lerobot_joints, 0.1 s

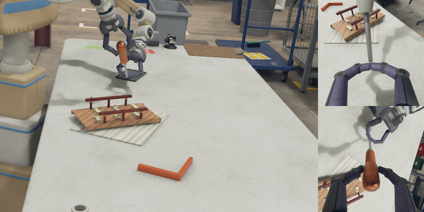R joints 89 8 -86 93 -68 -15 132, 429 28 218, 26 40 -88, 72 53 45, 29, tips 0 -23 145, 0 22 145. L joints 56 36 -73 67 -55 23 114, 422 145 68, -1 -76 -65, -100 0 1, 0, tips 0 6 130, 0 -6 130. Torso joints 532. Base. Camera 1030 -1779 739, -22 91 -36, 96 27 9
{"right_j1.pos": 88.7, "right_j2.pos": 7.9, "right_j3.pos": -85.7, "right_j4.pos": 92.6, "right_j5.pos": -68.1, "right_j6.pos": -14.9, "right_j7.pos": 132.2, "right_grip.pos": 23, "right_thumb_x.pos": 0.0, "right_thumb_y.pos": -23.4, "right_thumb_z.pos": 145.3, "right_index_x.pos": 0.0, "right_index_y.pos": 22.1, "right_index_z.pos": 145.5, "left_j1.pos": 55.6, "left_j2.pos": 35.9, "left_j3.pos": -73.0, "left_j4.pos": 67.4, "left_j5.pos": -54.5, "left_j6.pos": 22.5, "left_j7.pos": 113.5, "left_grip.pos": 0, "left_thumb_x.pos": 0.0, "left_thumb_y.pos": 6.4, "left_thumb_z.pos": 129.8, "left_index_x.pos": 0.0, "left_index_y.pos": -6.2, "left_index_z.pos": 130.0, "t1.pos": 532.3, "forward.pos": 0.0, "left.pos": 0.0, "turn_left.pos": 0.0}

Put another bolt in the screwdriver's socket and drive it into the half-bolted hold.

{"right_j1.pos": 88.6, "right_j2.pos": 8.1, "right_j3.pos": -85.6, "right_j4.pos": 92.6, "right_j5.pos": -67.9, "right_j6.pos": -14.9, "right_j7.pos": 132.1, "right_grip.pos": 11, "right_thumb_x.pos": 0.0, "right_thumb_y.pos": -1.2, "right_thumb_z.pos": 136.5, "right_index_x.pos": 0.0, "right_index_y.pos": -11.2, "right_index_z.pos": 129.5, "left_j1.pos": 55.7, "left_j2.pos": 35.9, "left_j3.pos": -73.1, "left_j4.pos": 67.2, "left_j5.pos": -54.6, "left_j6.pos": 22.7, "left_j7.pos": 113.4, "left_grip.pos": 0, "left_thumb_x.pos": 0.0, "left_thumb_y.pos": 3.4, "left_thumb_z.pos": 127.8, "left_index_x.pos": 0.0, "left_index_y.pos": 1.8, "left_index_z.pos": 124.0, "t1.pos": 532.4, "forward.pos": -0.1, "left.pos": 0.1, "turn_left.pos": 0.0}
